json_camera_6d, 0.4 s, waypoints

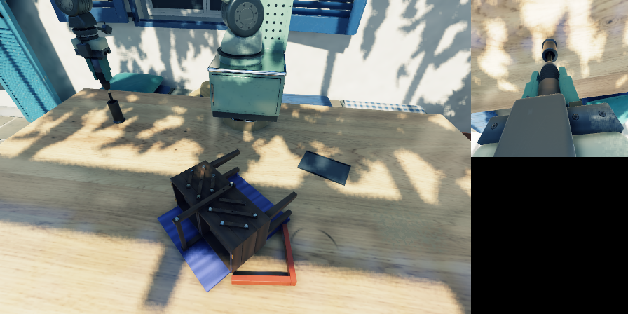R -476 -291 797, -1 75 66, -99 -10 10, 32. Camera 502, 1 -75 -66
{"arm": {"position": [-0.476, -0.291, 0.797], "rotation": [-0.138, 0.654, -0.744, -0.990, -0.101, 0.095], "gripper": 0.032}}

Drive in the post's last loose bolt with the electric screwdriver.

{"arm": {"position": [-0.443, -0.315, 0.732], "rotation": [-0.190, 0.648, -0.738, -0.982, -0.136, 0.133], "gripper": 0.022}}
